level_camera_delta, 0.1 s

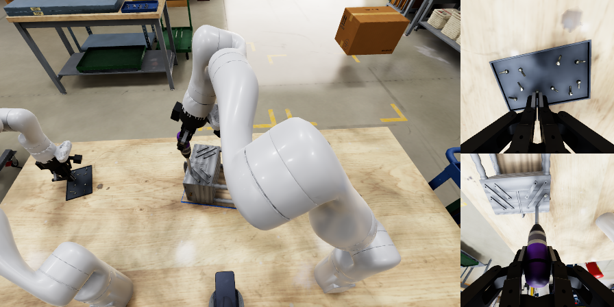R -136 506 467, -37 93 7, -19 0 -98, 33. L -653 787 524, 1 100 0, 17 0 -99, 2. Camera 821, 0 77 63, 100 0 0

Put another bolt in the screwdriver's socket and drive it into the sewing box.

R501490500500500499489 L514483501500500497499
